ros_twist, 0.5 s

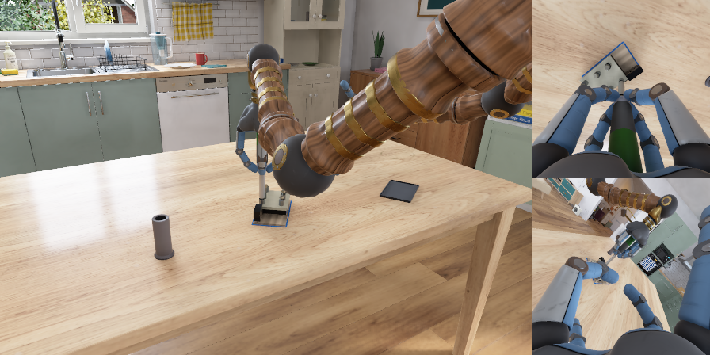R 713 -283 193, 0 100 0, 100 0 0, 19, tips 0 -19 162, 146 0 157, 0 20 163, -146 0 158. L 737 28 145, -1 2 -100, -71 71 2, 18, tips 0 20 176, 18 0 176, -1 -17 175, -19 2 176. Base. Camera 19 726 524, 66 -65 -38, -70 -71 0

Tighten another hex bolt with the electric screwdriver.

right_twist: {linear: {x: -0.001, y: 0.000, z: 0.001}, angular: {x: 0.00, y: 0.00, z: 0.00}}
right_gripper: {position: 0.020}
right_thumb: {thumb_x: 0.000, thumb_y: 0.000, thumb_z: 0.000}
right_index: {index_x: 0.000, index_y: 0.000, index_z: 0.000}
right_middle: {middle_x: 0.000, middle_y: 0.000, middle_z: 0.000}
right_ring: {ring_x: 0.000, ring_y: 0.000, ring_z: 0.000}
left_twist: {linear: {x: 0.001, y: 0.000, z: -0.012}, angular: {x: 0.00, y: 0.00, z: 0.00}}
left_gripper: {position: 0.003}
left_thumb: {thumb_x: 0.000, thumb_y: 0.000, thumb_z: 0.000}
left_index: {index_x: 0.000, index_y: 0.000, index_z: 0.000}
left_middle: {middle_x: 0.000, middle_y: 0.000, middle_z: 0.000}
left_ring: {ring_x: 0.000, ring_y: 0.000, ring_z: 0.000}
cmd_vel: {linear: {x: 0.000, y: 0.000}, angular: {z: 0.000}}
